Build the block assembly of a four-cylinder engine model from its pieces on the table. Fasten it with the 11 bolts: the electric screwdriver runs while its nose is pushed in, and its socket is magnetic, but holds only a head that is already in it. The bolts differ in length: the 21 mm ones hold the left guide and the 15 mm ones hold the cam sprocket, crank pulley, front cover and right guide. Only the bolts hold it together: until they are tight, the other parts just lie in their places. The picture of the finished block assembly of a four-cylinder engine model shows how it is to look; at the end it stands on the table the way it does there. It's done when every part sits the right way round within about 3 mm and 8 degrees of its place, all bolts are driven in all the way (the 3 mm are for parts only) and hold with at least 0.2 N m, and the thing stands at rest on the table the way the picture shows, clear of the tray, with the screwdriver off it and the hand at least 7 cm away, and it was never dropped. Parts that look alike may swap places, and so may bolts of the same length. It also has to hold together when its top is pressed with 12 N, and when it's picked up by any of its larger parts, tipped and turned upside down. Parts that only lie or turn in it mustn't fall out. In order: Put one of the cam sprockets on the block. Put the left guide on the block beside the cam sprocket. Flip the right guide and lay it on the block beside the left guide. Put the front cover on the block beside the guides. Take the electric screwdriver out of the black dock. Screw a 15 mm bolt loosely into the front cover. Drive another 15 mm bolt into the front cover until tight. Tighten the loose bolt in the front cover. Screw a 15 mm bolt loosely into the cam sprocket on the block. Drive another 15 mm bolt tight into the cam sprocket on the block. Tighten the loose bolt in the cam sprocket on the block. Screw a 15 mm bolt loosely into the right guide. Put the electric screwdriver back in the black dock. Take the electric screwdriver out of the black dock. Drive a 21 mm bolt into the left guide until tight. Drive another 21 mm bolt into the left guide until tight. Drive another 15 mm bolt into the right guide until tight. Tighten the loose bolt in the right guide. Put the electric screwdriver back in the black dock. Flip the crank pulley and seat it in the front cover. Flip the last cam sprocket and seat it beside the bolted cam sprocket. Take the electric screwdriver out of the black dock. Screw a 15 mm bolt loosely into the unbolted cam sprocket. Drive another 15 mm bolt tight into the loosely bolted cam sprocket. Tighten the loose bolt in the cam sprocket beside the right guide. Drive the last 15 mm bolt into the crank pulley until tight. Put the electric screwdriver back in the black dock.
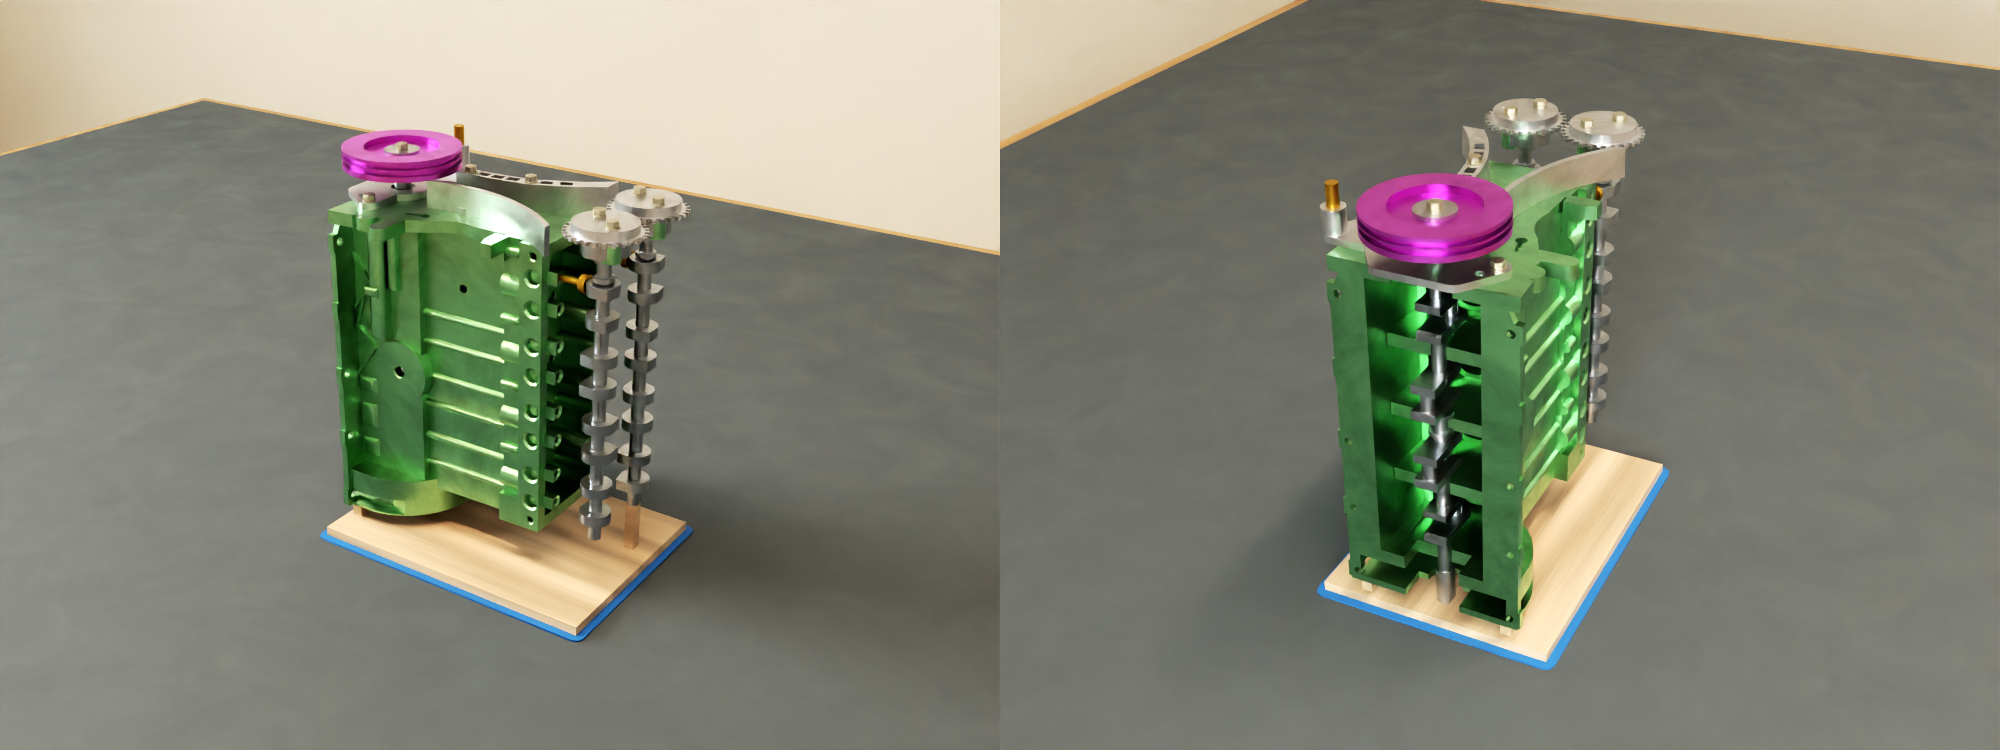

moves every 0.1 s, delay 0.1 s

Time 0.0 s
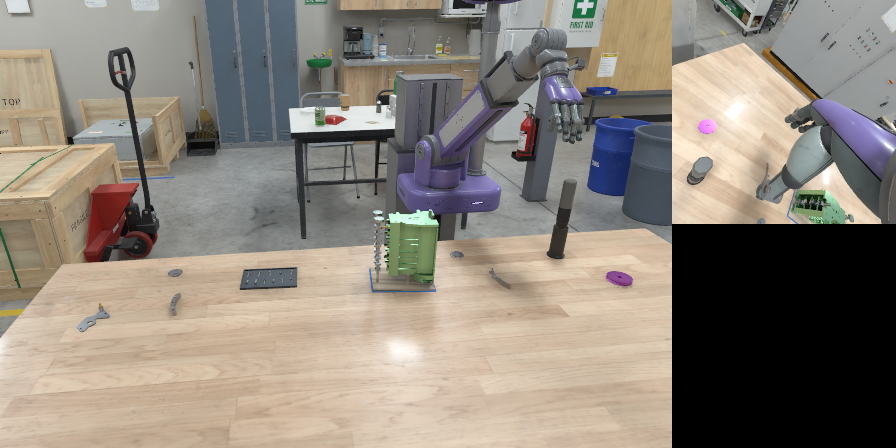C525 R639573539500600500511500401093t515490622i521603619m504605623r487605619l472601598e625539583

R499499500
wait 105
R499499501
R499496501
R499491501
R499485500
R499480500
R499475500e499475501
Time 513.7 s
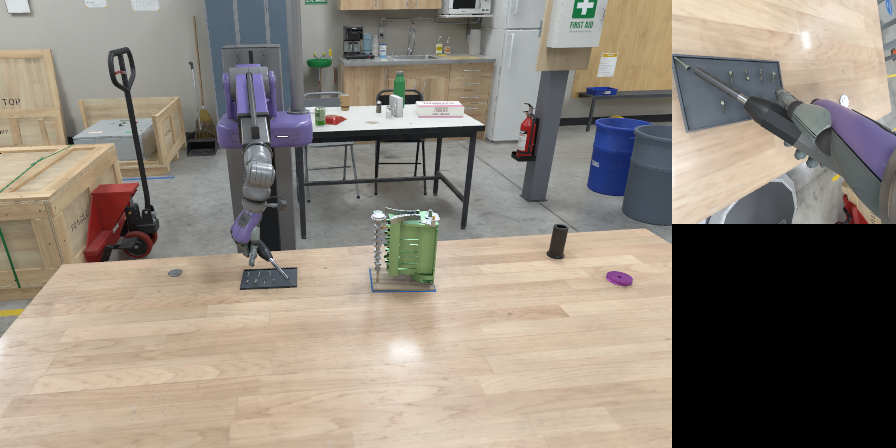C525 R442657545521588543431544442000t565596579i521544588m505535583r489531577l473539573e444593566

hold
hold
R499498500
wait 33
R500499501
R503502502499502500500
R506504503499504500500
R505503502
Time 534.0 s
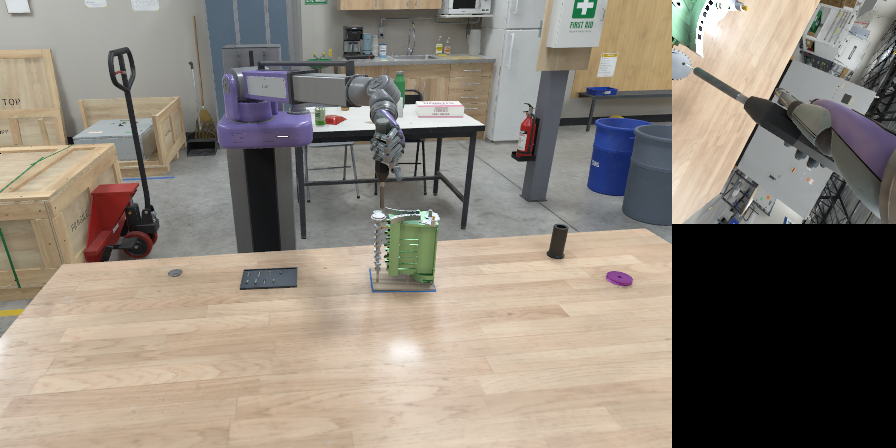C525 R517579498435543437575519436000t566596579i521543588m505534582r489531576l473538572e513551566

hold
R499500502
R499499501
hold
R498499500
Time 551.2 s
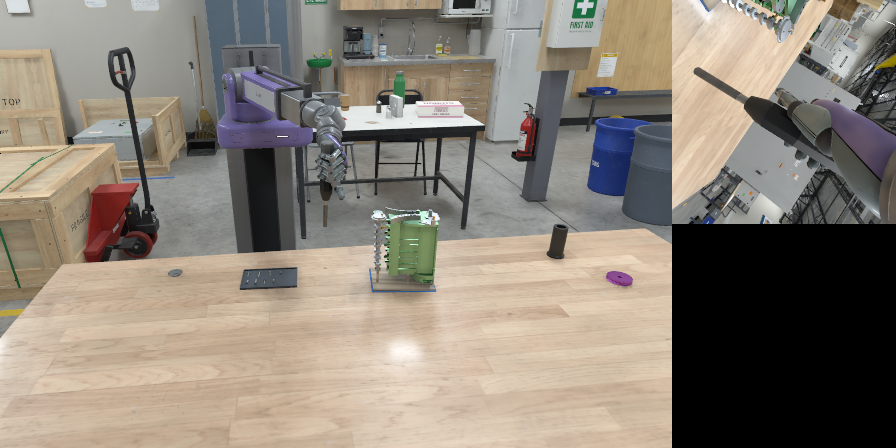C525 R484595510438530428578518440000t565596579i521543588m505534581r489530576l473537572e480569584

R460533506501508499500
R461533507501508499500
R461532508500508498500
R464531508500508498500
R467528508500508498500
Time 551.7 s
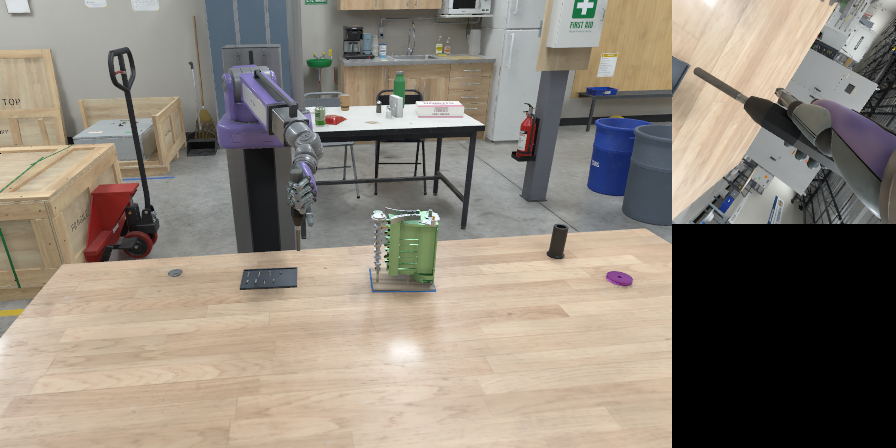C525 R462614513429531437569516430000t565596579i521543588m505534581r489530576l473537572e466587586

R472523507500506497500
R476519506500505497500
R482516505500504497500
R489513504500503498500
R494508503
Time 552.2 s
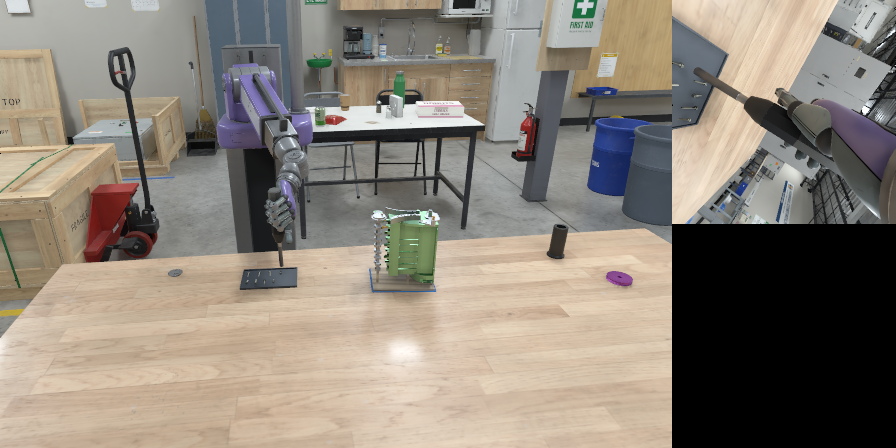C525 R450626516425533443563513424000t565596579i521543588m505534581r489530576l473537572e460595587

hold
hold
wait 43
R499499501
R500500501
R501502500
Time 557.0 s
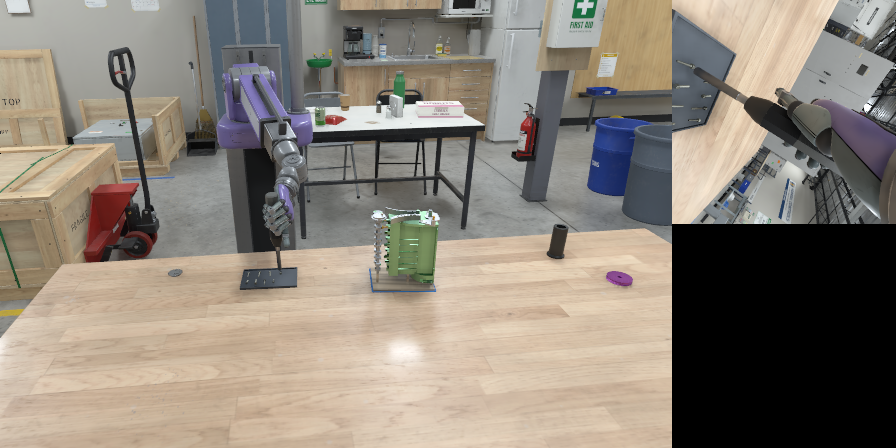C525 R449627516424533444563513423000t565596579i521543588m505534581r489530576l473537572e460596587

R501503500
R500503499
R499502499
R499502499
hold
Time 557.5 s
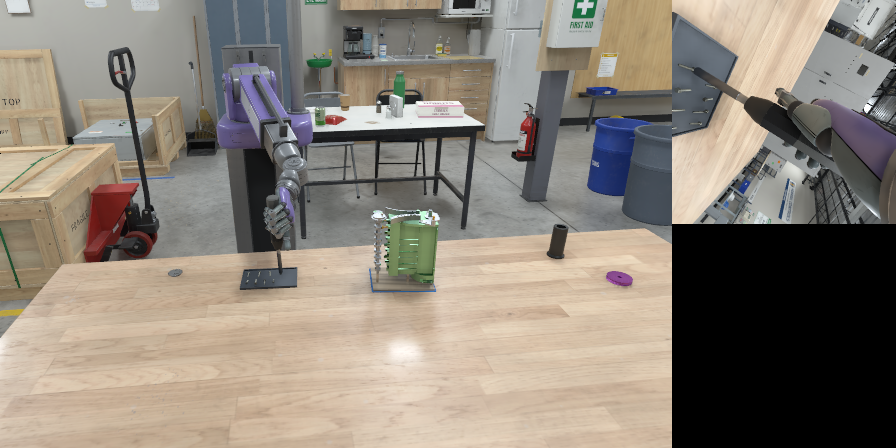C525 R450629516424533444563513423000t565596579i521543588m505534581r489530576l473537572e461598586

hold
hold
hold
hold
hold
hold
hold
R499499501
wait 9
R500499501501501500500
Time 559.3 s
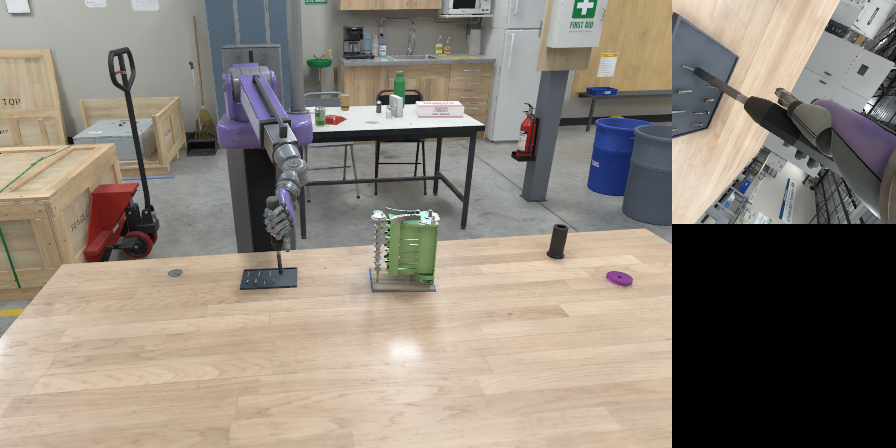C525 R450630516424534444563513423000t565596579i521543588m505534581r489530576l473537572e461598586

R501500503501503500500
R502499505500507499500
R501499506500511499500
R501499506500514500500
R500499506500516500500
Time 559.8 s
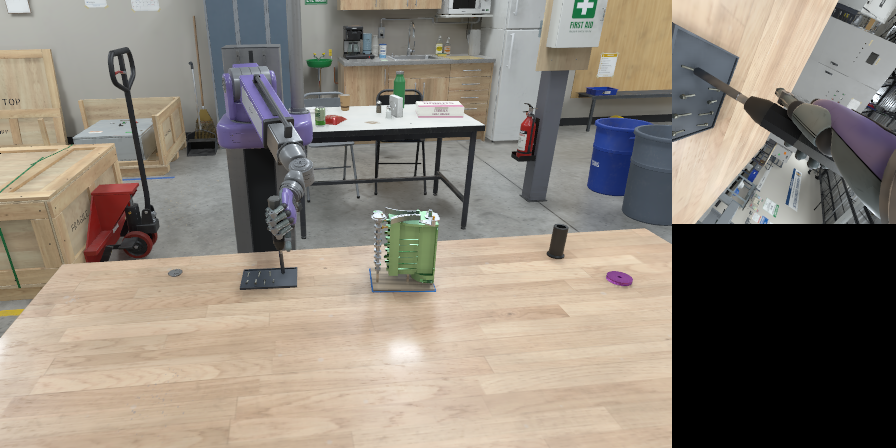C525 R450630518418534455552513415000t565596579i521543588m505534581r489530576l473537572e466598585

R499499507500516500500
R500499507500516500500
R500499507500516500500
R500498507500517500500
R500499507500517500500
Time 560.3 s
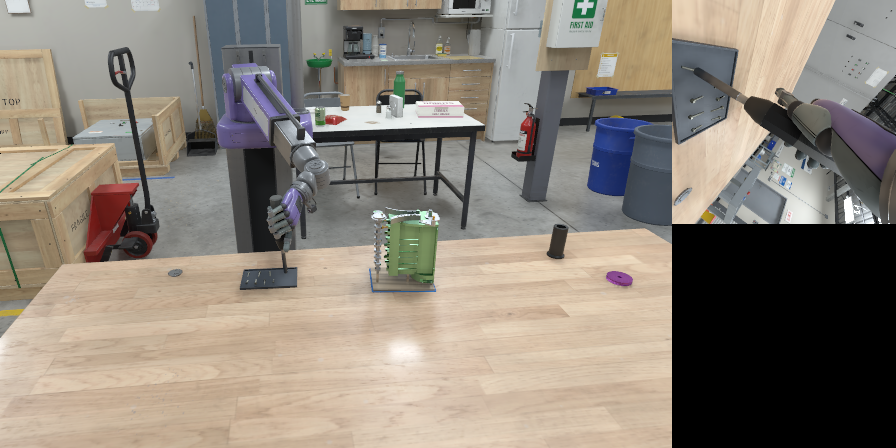C525 R450630522408534479527513405000t565596579i521543588m505534581r489530576l473537572e476598580

R501499507500516500500
R501499508500516500500
R501499508500516500500
R502499507501515500500
R503499506501512500500
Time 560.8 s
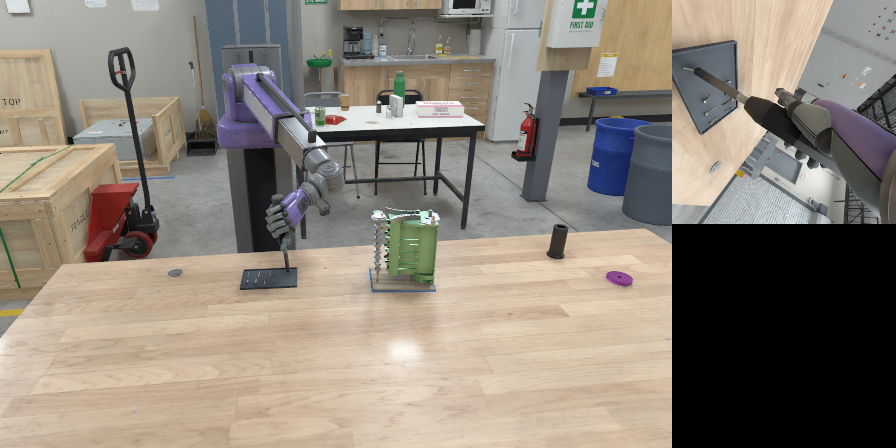C525 R450630526406534502503513401000t565596579i521543588m505534581r489530576l473537572e483599575

R504499506500508500500
R504499505
R503498504
hold
hold
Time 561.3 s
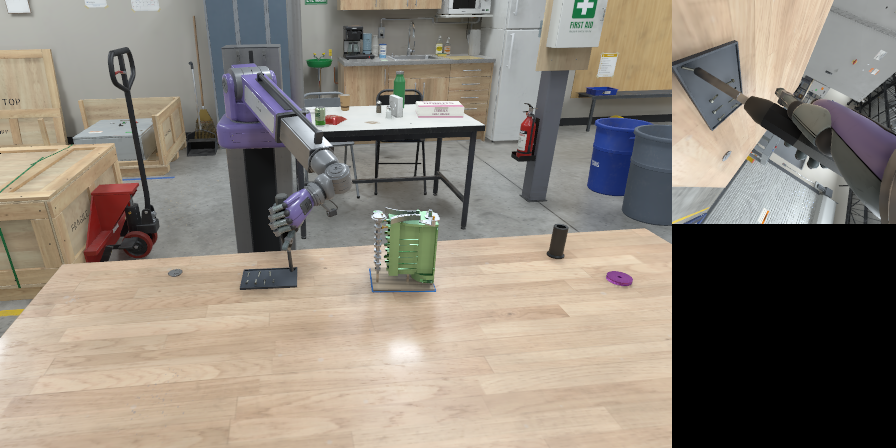C525 R452630529407534510494513401000t565596579i521543588m505534581r489530576l473537572e487599572

R499499501
hold
hold
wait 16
R499498501
R499493501501500499500
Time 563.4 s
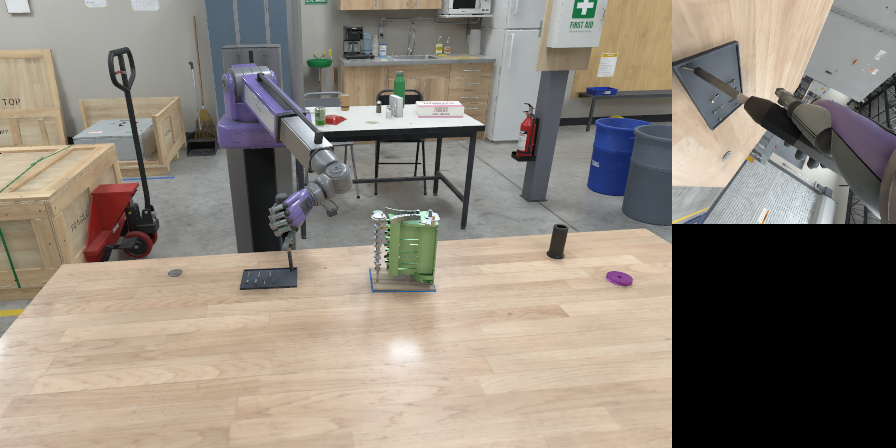C525 R452630529407534510494513401000t565596579i521543588m505534581r489530576l473537572e488599572

R499488500502500498500
R498489499505498494500
R497494497509497490500
R495498496512496487500
R494500496513496486500
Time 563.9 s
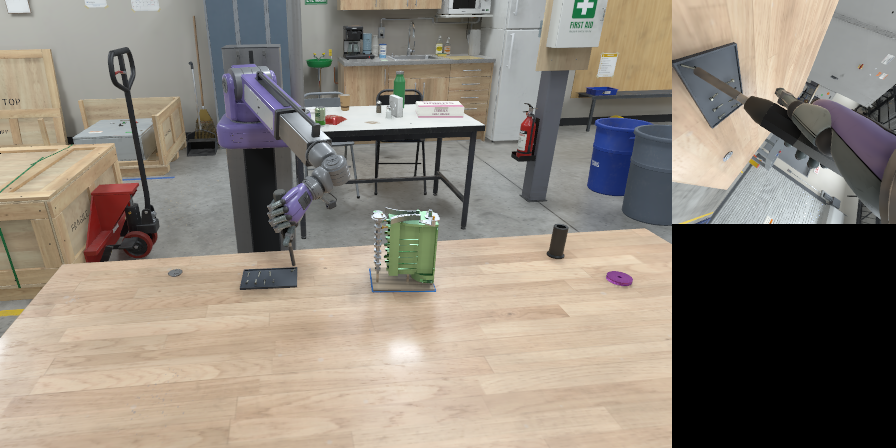C525 R452627528410541511498523403000t565596579i521543588m505534581r489530576l473537572e484590570

R494502496512496485500
R494504495512496485500
R493506493512496486500
R491507491512495486500
R490508488511495485500
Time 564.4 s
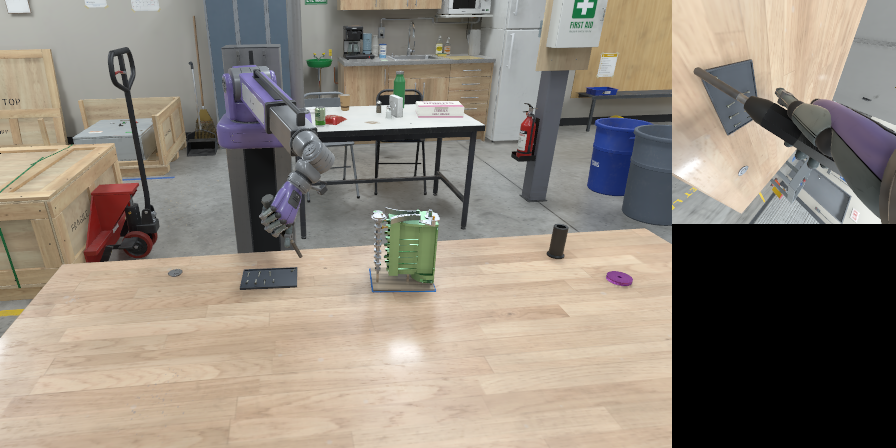C525 R450631525420558516512542410000t565596579i521543588m505534581r489530576l473537572e473583562

R488509486511494485500
R485511482511493485500
R482514479511493486500
R480517475511493486500
R480520474510493486500
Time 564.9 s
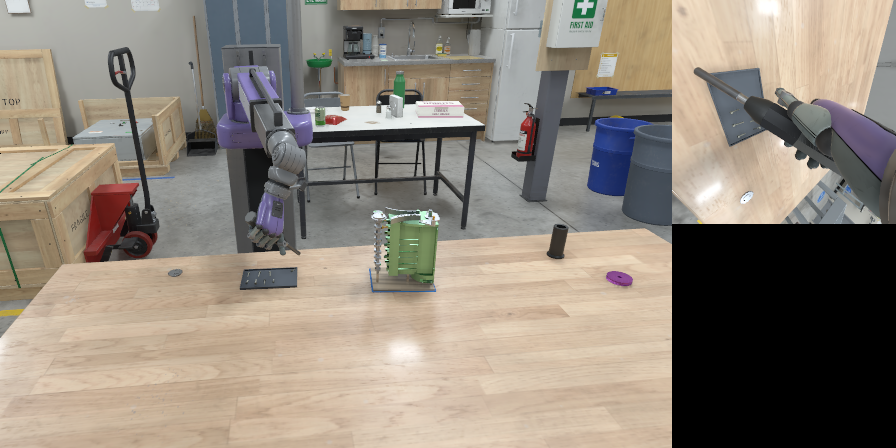C525 R443638516433571521533554423000t565596579i521543588m505534581r489530576l473537572e457582547

R483522474509493486500
R486523476508494488500
R490522479506495490500
R493520484505497491500
R497516492503499494500
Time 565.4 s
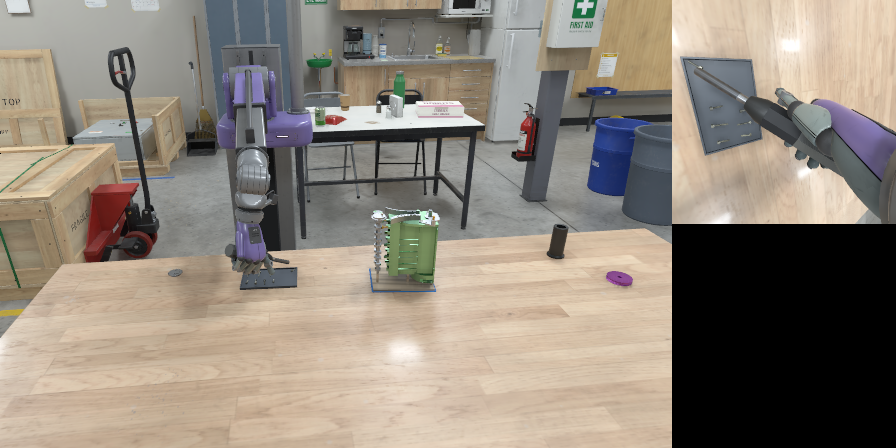C525 R437649505444579525550557435000t565596579i521543588m505534581r489530576l473537572e445589532

R500512499
R501507502
hold
hold
hold
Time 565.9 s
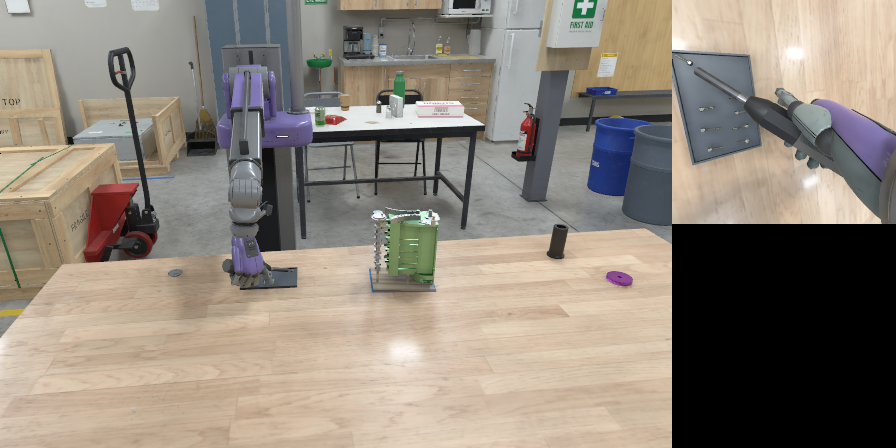C525 R437656503448581527553556437000t565596579i521543588m505534581r489530576l473537572e442593529

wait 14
R500499501
R501500500500499499500
R502501500
hold
R500500501
R500499501
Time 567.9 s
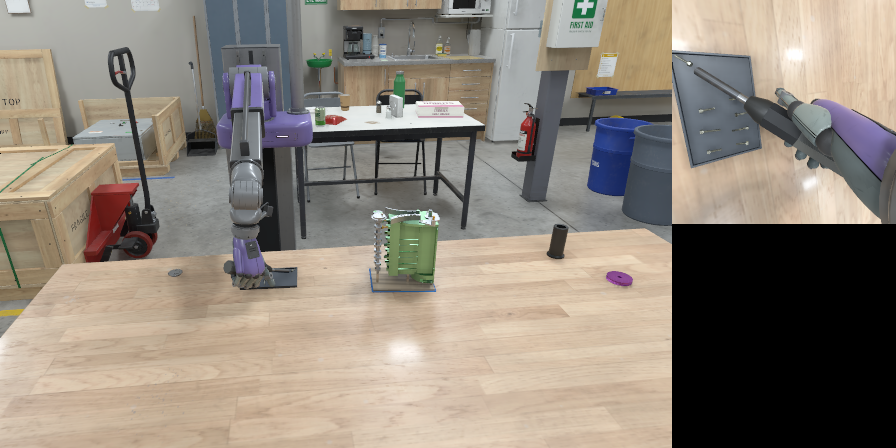C525 R438656503448581527554556437000t565596579i521543588m505534581r489530576l473537572e443594529

hold
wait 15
R500499501
R500500501
hold
hold
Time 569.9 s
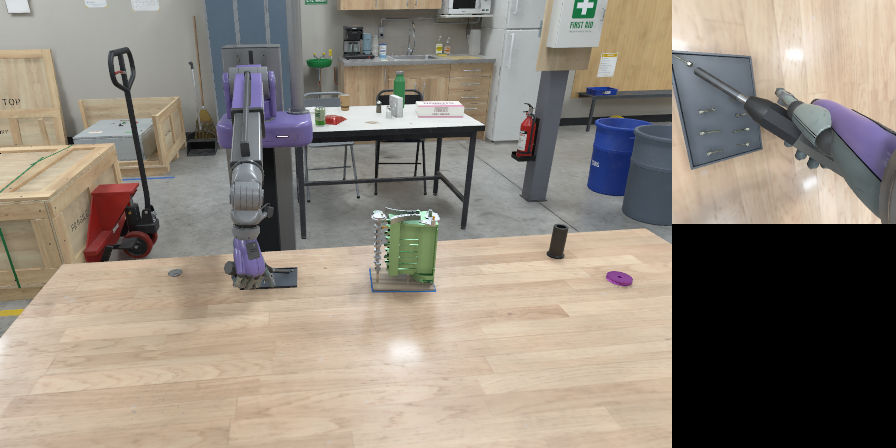C525 R438657503448581527554556437000t565596579i521543588m505534581r489530576l473537572e443595529

hold
hold
hold
hold
hold
hold
hold
R499499501
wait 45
R501498500
R506497498499496500500
R511496496499492500500
R510496498500493500500
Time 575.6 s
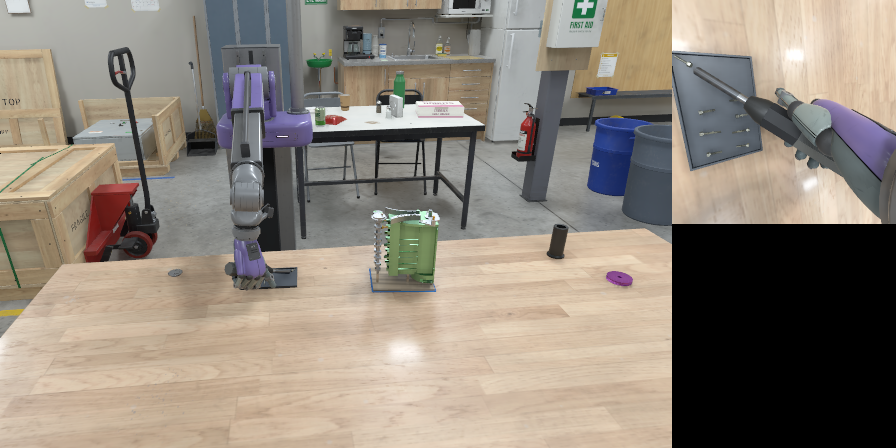C525 R439657502447581525556555439000t565596579i521543588m505534581r489530576l473537572e445595529

R505497501
R502498503500499499500
R501499504
R501499503
R501500502
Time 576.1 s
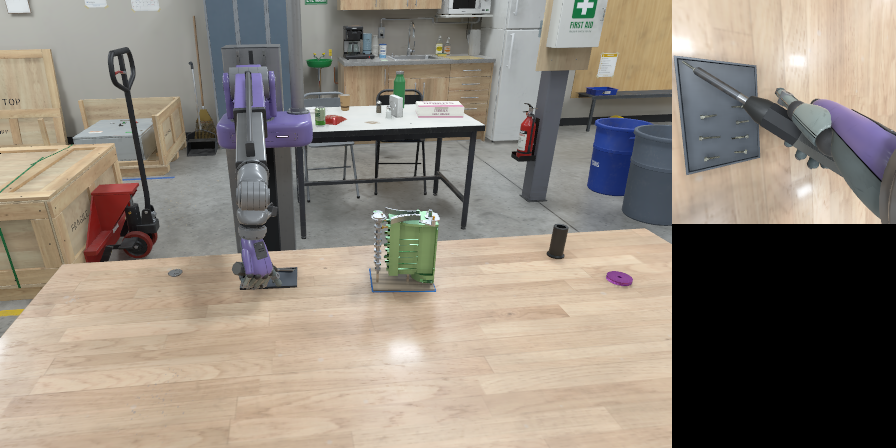C525 R442657503446581522559556442000t565596579i521543588m505534581r489530576l473537572e446595529

R501499502
R501499503
hold
R500498502
R500498502
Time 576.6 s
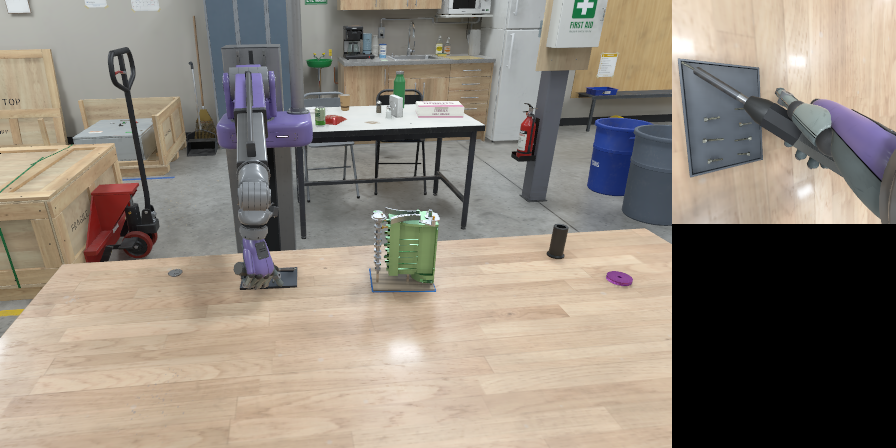C525 R442658503446581523559555442000t565596579i521543588m505534581r489530576l473537572e446595530

hold
hold
hold
hold
hold
